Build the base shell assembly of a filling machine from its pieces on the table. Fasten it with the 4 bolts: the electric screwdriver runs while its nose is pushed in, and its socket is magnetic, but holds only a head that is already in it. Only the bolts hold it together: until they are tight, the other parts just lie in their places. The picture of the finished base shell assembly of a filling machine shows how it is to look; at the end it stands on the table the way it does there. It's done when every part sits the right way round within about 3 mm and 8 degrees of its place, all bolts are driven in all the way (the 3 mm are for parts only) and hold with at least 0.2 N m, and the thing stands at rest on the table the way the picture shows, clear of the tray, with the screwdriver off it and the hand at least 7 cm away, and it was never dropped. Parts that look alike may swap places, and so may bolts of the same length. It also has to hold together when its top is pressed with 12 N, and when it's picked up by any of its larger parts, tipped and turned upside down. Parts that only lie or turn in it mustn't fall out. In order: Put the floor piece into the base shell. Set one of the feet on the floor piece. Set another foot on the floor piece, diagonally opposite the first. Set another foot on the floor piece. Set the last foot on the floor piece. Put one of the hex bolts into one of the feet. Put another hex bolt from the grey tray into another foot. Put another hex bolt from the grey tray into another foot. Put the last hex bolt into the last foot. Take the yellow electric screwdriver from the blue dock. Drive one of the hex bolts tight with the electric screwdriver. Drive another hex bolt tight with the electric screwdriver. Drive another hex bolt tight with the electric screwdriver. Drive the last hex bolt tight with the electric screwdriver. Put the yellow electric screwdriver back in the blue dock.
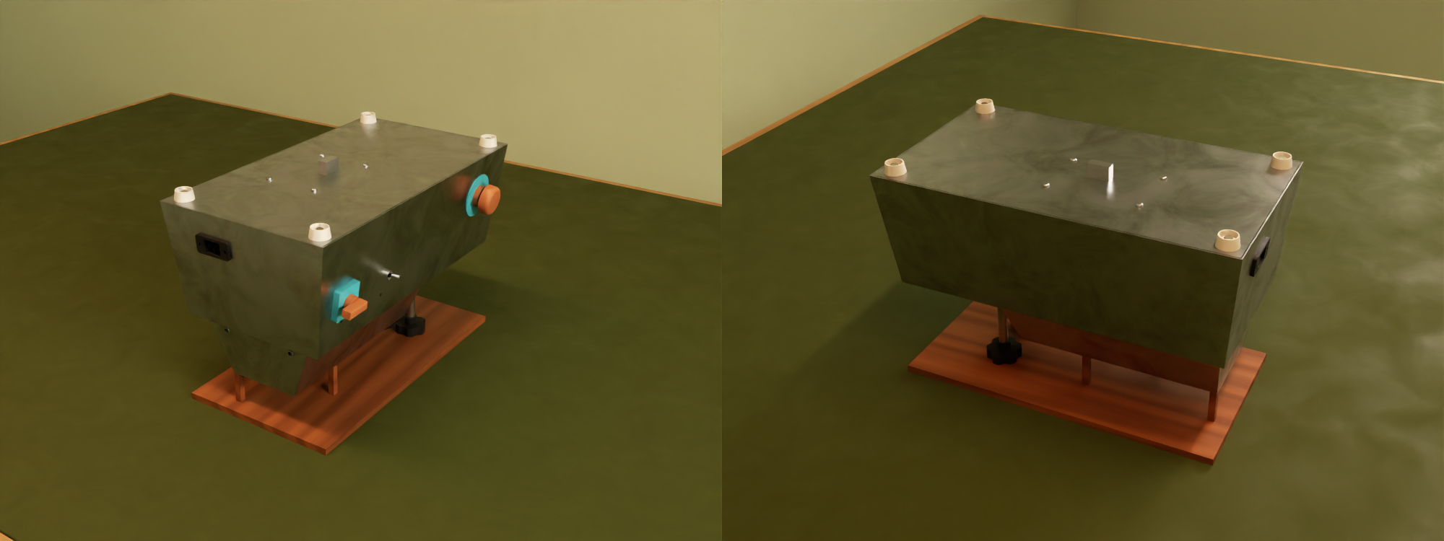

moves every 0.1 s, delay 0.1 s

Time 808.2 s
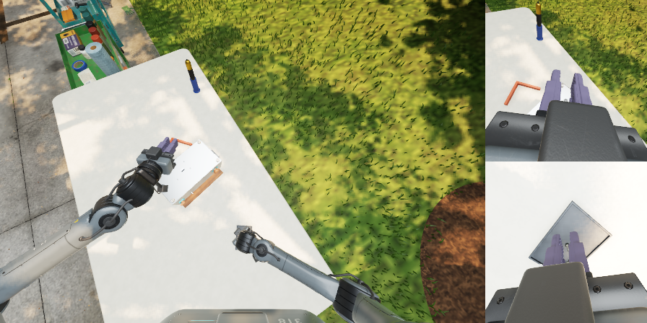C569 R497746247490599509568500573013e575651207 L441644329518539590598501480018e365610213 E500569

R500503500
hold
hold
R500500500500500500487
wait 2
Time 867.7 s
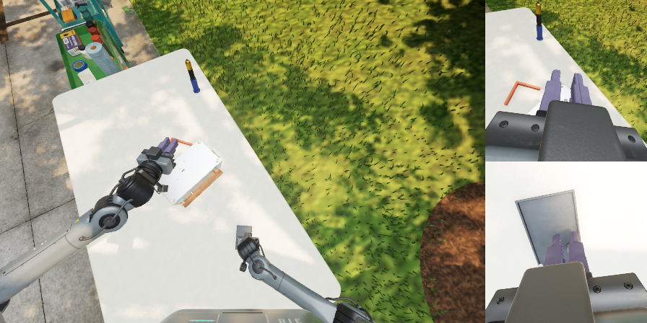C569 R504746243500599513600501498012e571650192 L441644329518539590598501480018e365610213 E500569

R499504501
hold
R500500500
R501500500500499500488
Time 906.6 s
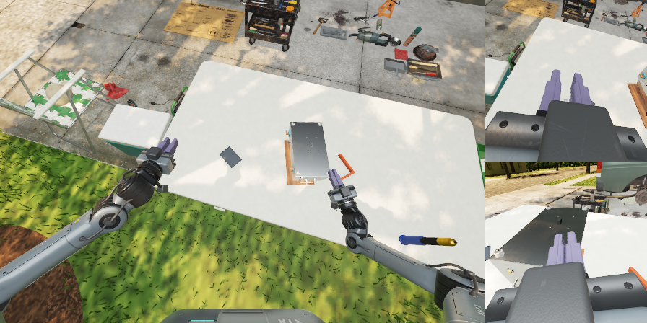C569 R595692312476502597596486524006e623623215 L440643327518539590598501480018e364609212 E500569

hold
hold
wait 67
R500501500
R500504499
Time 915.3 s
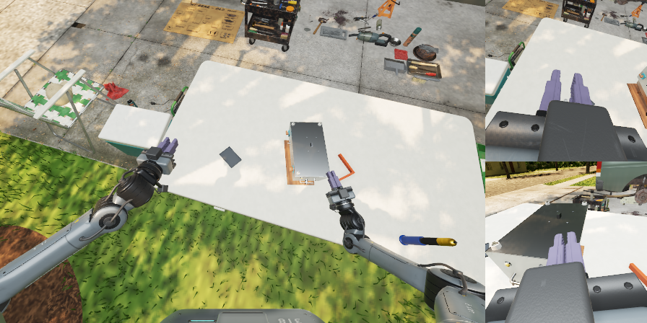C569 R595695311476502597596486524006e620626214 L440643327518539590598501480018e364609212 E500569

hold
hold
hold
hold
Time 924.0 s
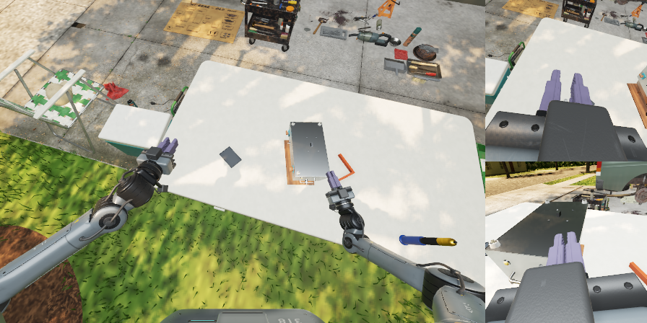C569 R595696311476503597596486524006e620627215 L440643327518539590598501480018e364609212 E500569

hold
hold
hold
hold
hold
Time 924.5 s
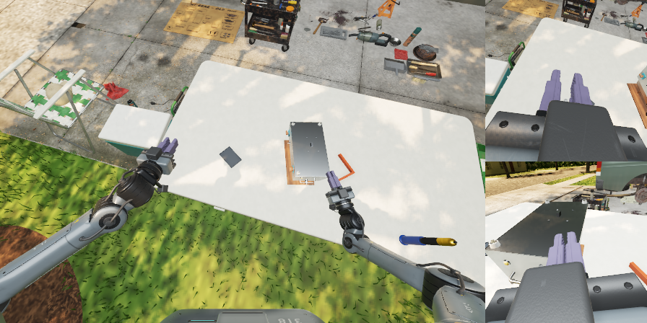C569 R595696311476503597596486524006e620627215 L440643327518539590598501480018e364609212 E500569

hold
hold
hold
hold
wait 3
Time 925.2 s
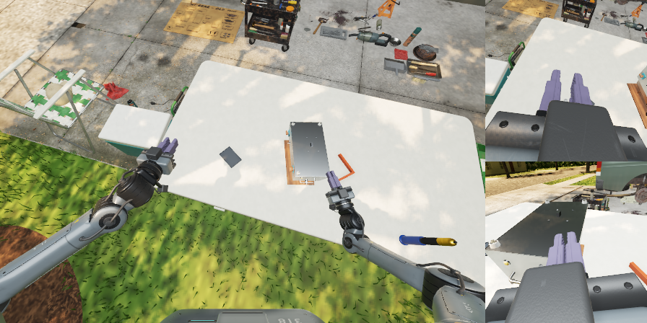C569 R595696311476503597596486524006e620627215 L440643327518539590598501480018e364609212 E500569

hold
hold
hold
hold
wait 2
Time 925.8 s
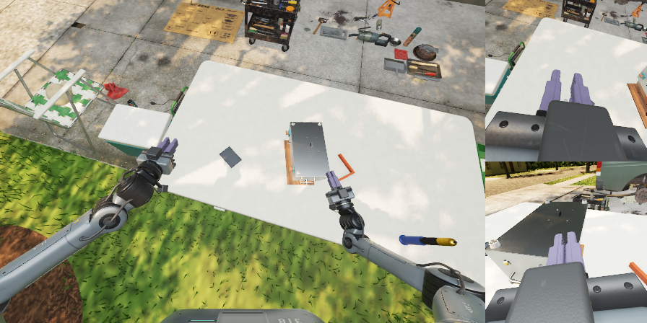C569 R595696311476503597596486524006e620627215 L440643327518539590598501480018e364609212 E500569

hold
hold
hold
hold
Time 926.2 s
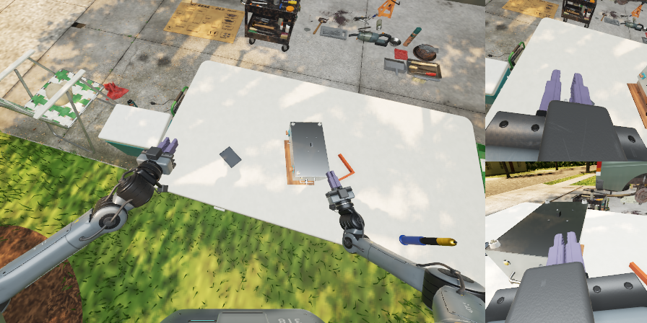C569 R595696311476503597596486524006e620627215 L440643327518539590598501480018e364609212 E500569

hold
hold
hold
hold
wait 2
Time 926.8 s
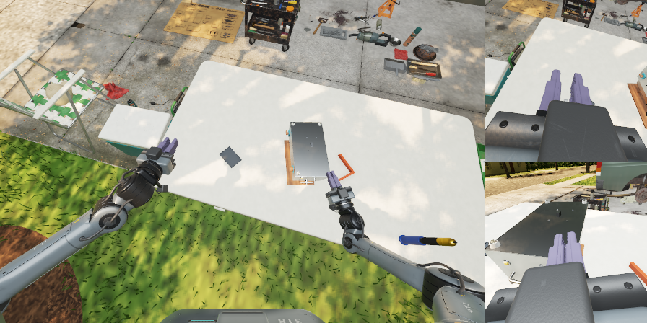C569 R595696311476503597596486524006e620627215 L440643327518539590598501480018e364609212 E500569

hold
hold
hold
hold
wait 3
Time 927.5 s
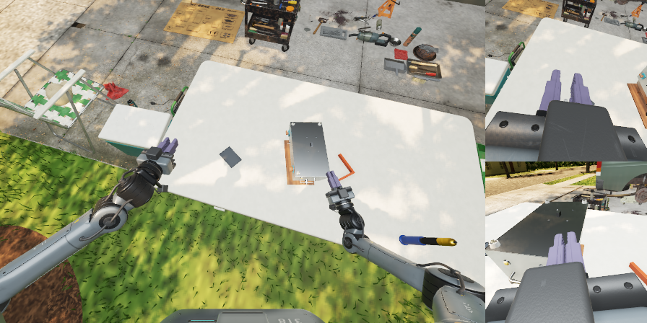C569 R595696311476503597596486524006e620627215 L440643327518539590598501480018e364609212 E500569

hold
hold
hold
hold
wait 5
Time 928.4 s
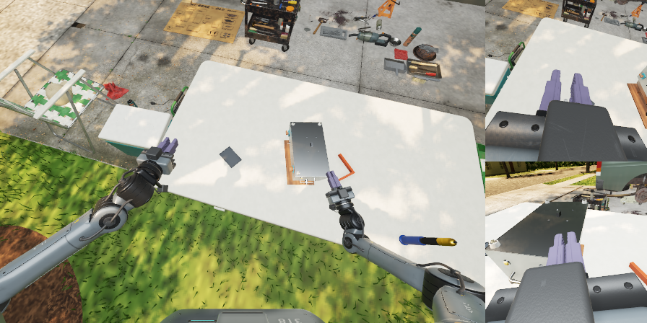C569 R595696311476503597596486524006e620627215 L440643327518539590598501480018e364609212 E500569

hold
hold
hold
hold
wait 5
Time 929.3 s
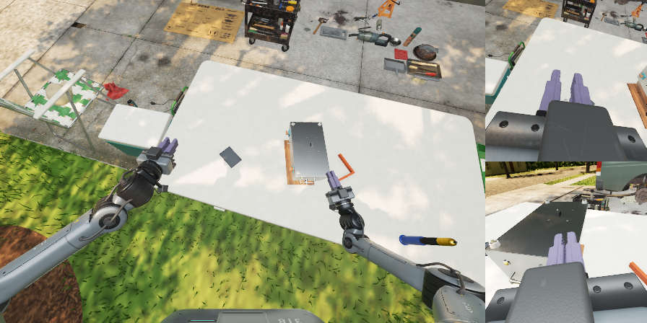C569 R595696311476503597596486524006e620627215 L440643327518539590598501480018e364609212 E500569

hold
hold
hold
hold
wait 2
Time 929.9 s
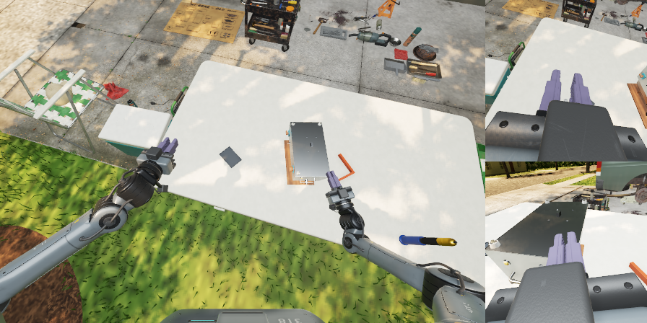C569 R595696311476503597596486524006e620627215 L440643327518539590598501480018e364609212 E500569

hold
hold
hold
hold
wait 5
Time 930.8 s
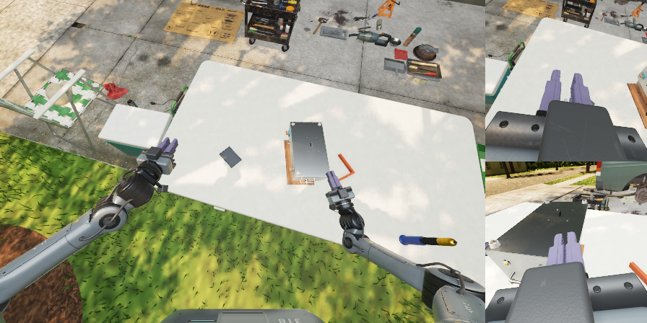C569 R595696311476503597596486524006e620627215 L440643327518539590598501480018e364609212 E500569

hold
hold
hold
hold
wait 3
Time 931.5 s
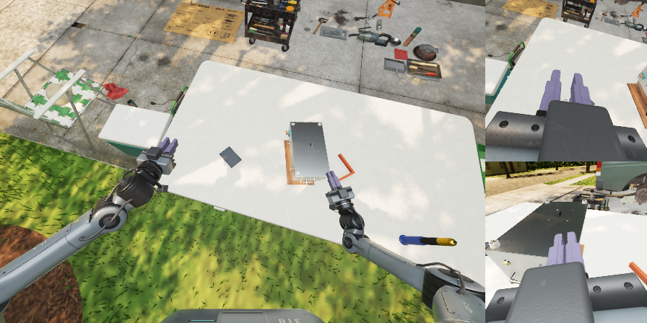C569 R595696311476503597596486524006e620627215 L440643327518539590598501480018e364609212 E500569

hold
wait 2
R500500500500500500514
R500500500500500500512
hold
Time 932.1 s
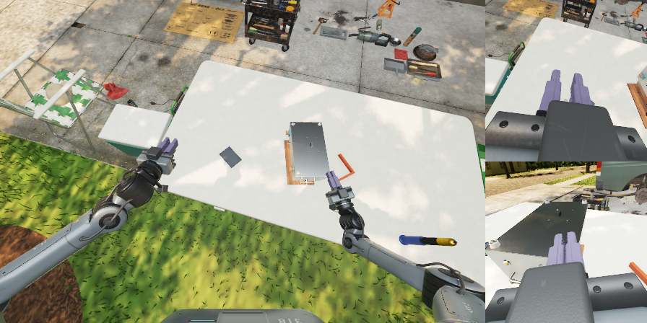C569 R595696311476503597596486524006e620627215 L440643327518539590598501480018e364609212 E500569

hold
hold
hold
R501495498
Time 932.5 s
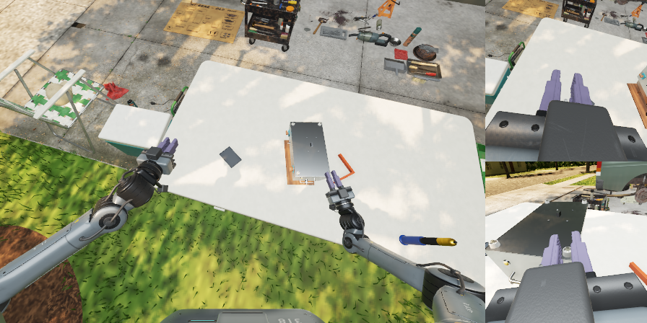C569 R595696311476503597596486524018e620627215 L440643327518539590598501480018e364609212 E500569

R502487494500501499500
R508480488498504493500e523475496
R515476480495508486500
R524480474492511479500
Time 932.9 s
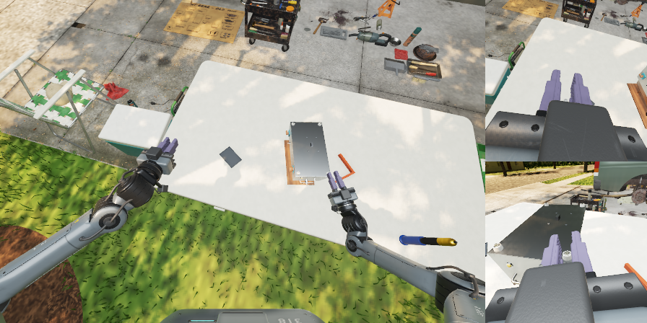C569 R595693309478503597596484523018e625621213 L440643327518539590598501480018e364609212 E500569

R530491469490513475500
R535501469488514473500
R537508470486513472500
R536512472483512473540
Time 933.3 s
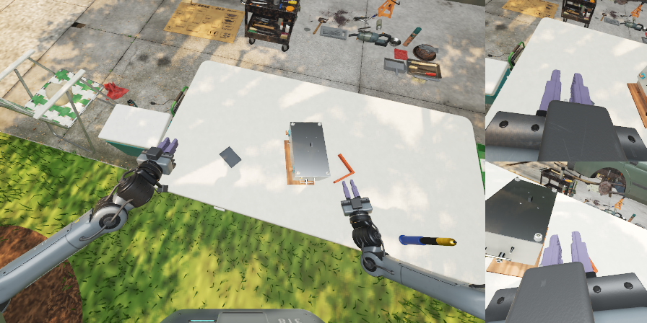C569 R609687296503523597587451509018e635606208 L440644327518539590598501480018e364609212 E500569

R535514473481511473540
R534514474480510474540
R533514475479509475538
R534515476477508476500
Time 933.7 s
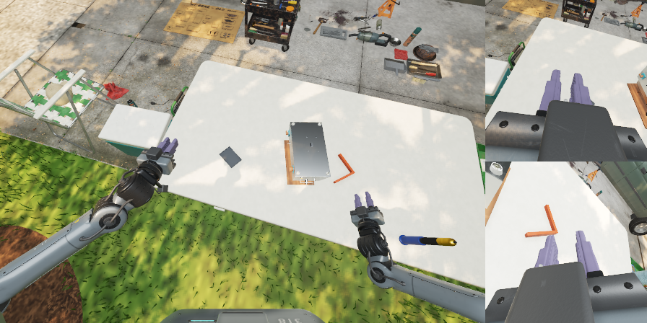C569 R624693284531542585562423515036e638602206 L440643327518539590598501480018e364609212 E500569

R534517478475508478500
R533516479473507480500e502495507
R531515479472506481500
R531515478471506483500
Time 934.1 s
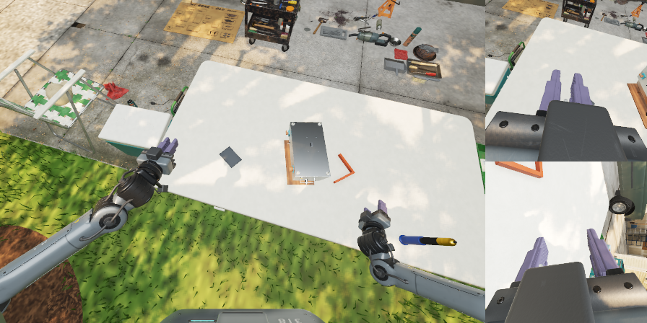C569 R637699274554554565540416537059e639600207 L440643327518539590598501480018e364609212 E500569

R530516476469505485500
R531514478470505488500
R531513479471505490500e498505491
R531513478471504492500
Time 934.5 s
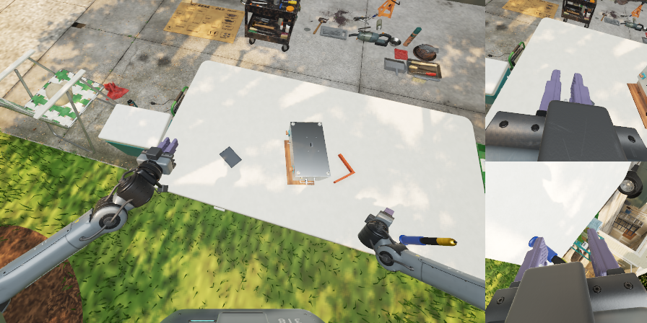C569 R652707263574560530523435573060e640598208 L440643327518539590598501480018e364609212 E500569

R534515475469504494500
R539514474468505495500
R542511473469506497500
R540509475473506500500
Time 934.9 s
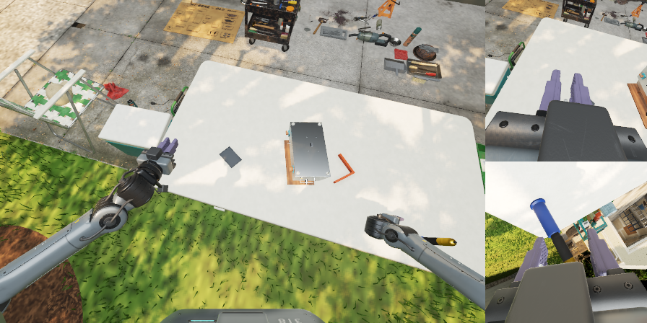C569 R668712253581558498522472593060e636606204 L440644327518539590598501480018e364609212 E500569

R533506481481504501500
R526503488489502501500
R521501493
R516500495499501500500
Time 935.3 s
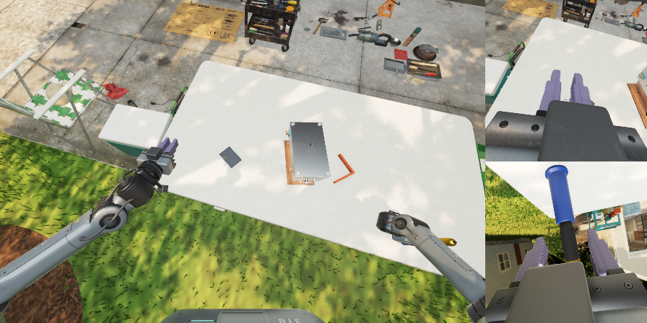C569 R683714244581554476527501596060e632613207 L440644327518539590598501480018e364609212 E500569

R509499498
hold
hold
hold
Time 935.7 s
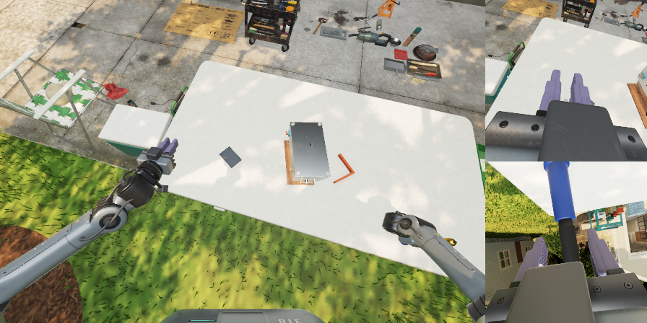C569 R687714243581554475528502596060e632612207 L440644327518539590598501480018e364609212 E500569

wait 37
R504501499
R512501496
R519500494
R522500493
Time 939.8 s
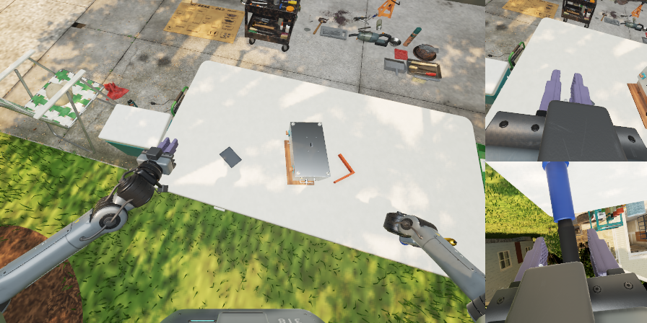C569 R688714243580554475528502596060e632612208 L440644327518539590598501480018e364609212 E500569

R521500493
R518500494
R514500496
hold
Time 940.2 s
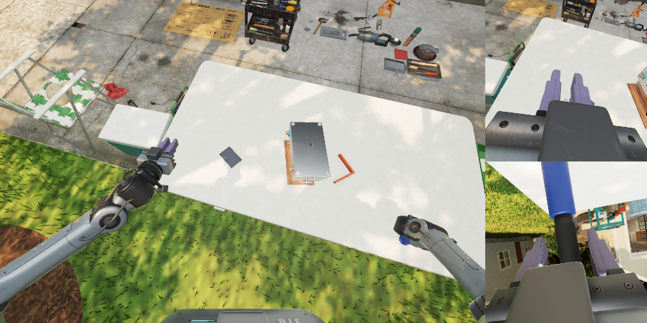C569 R698714240581554475528502596060e632612208 L440644327518539590598501480018e364609212 E500569

hold
R500500500500500500460
R500500500500500500460
R500500500500500500460
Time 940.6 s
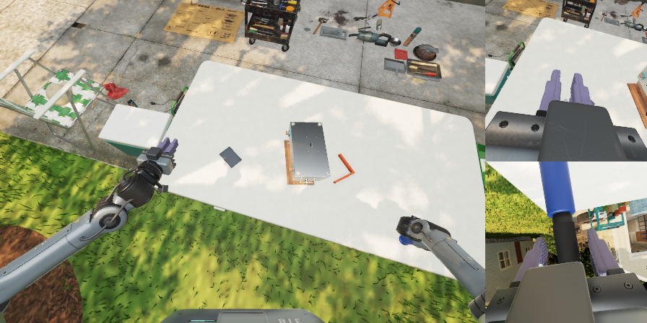C569 R700714239581554475528502596060e632612209 L440644327518539590598501480018e364609212 E500569

hold
R500500499500500500460
R500500500500500500460
R500500500500500500470
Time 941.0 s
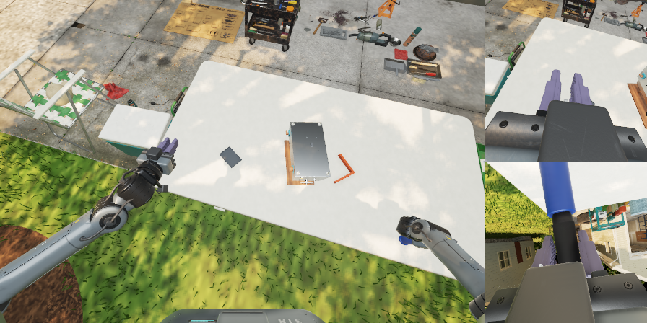C569 R700714239581554475528502596030e632611209 L440644327518539590598501480018e364609212 E500569

hold
hold
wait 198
R500493499
R500483499
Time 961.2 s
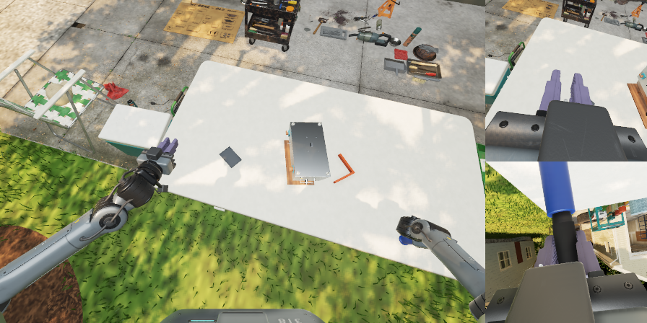C569 R700714239581554475528502596030e632611209 L440644327518539590598501480018e364609212 E500569

R501471500
R501464501
R502460502
R502460501
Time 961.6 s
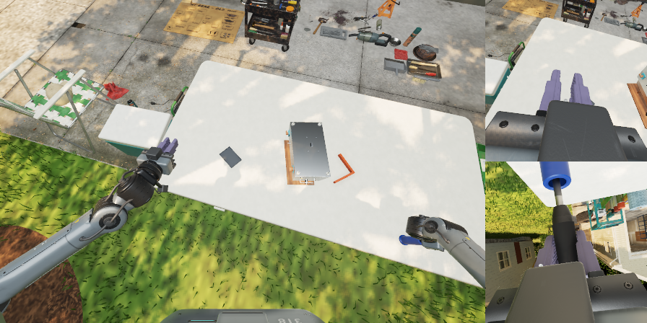C569 R700702239580554476528502596030e637603205 L440644327518539590598501480018e364609212 E500569

R502460501
R500460502500499500500
R494460511500495501500
R487461522499492501500
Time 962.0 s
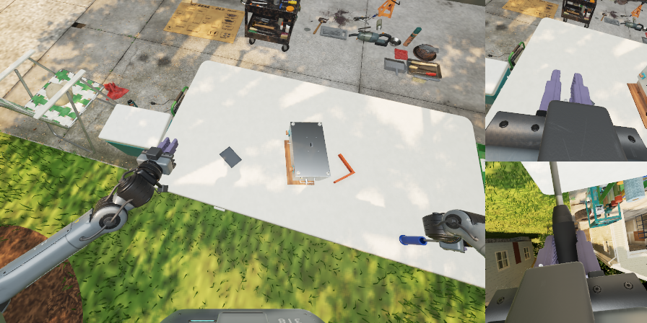C569 R699685240581555478526501597030e643589204 L440644327518539590598501480018e364609212 E500569

R480465532499489502500
R475470537500487502500
R473475540500486502500
R472477544500484502500
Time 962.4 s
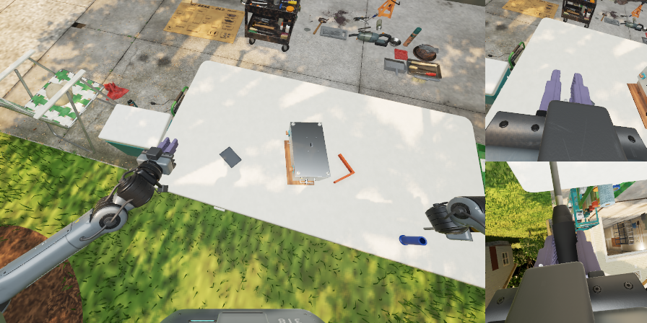C569 R692672252582557490511502599030e645575209 L440644327518539590598501480018e364609212 E500569

R471479546501483502500
R469482547501483502500
R468484546500482501500
R469484546501482500500
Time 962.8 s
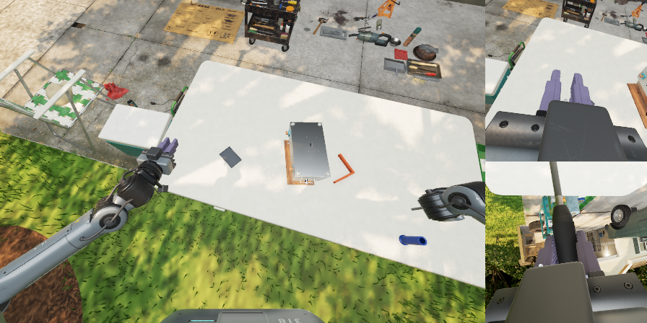C569 R677663273579560513483502598030e645570211 L440644327518539590598501480018e364609212 E500569

R470485545501482500500
R469486545501482499500
R468486546501483499500
R466487547502483499500
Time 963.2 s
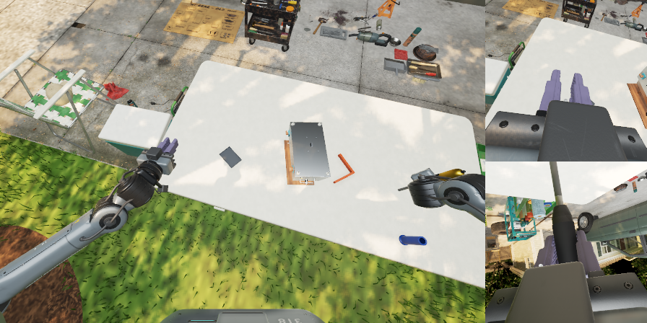C569 R665657291574559531460502592030e645572210 L440644327518539590598501480018e364609212 E500569

R466488548502484498500
R466488547502485497500
R467490546502487498500
R467490546502489498500
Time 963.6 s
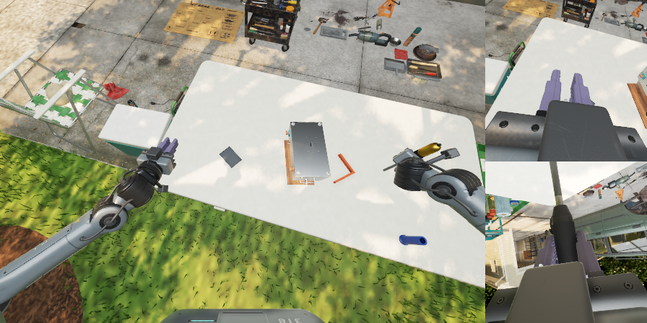C569 R649651313566556550438502578030e644584210 L440644327518539590598501480018e365609212 E500569

R467492546502492499500
R469493545
R468494544
R466494543
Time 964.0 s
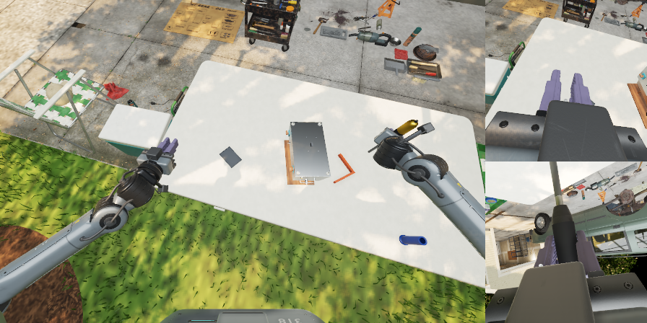C569 R635648333561555557431502573030e637600219 L440644327518539590598501480018e365609212 E500569

R466495543
R467496542
R468498542
R468501541
